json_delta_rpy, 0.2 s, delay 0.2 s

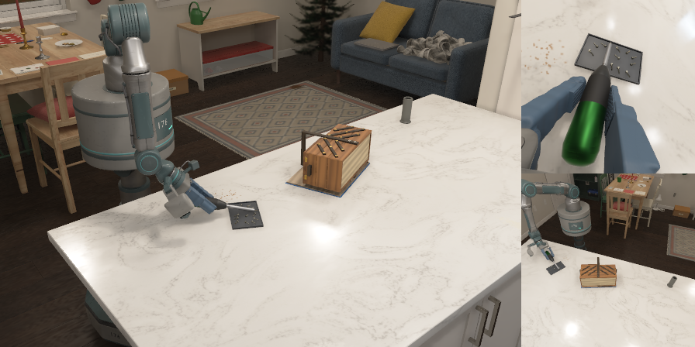R 474 -287 805, 59 34 -73, 50 -86 0, 36. Base. Camera 1124 -1556 1674, -31 83 -47, 94 35 -1

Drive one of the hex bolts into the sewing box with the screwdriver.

{"arm": {"position": {"x": -3.8, "y": -2.5, "z": 5.2}, "grip": 0.00}}
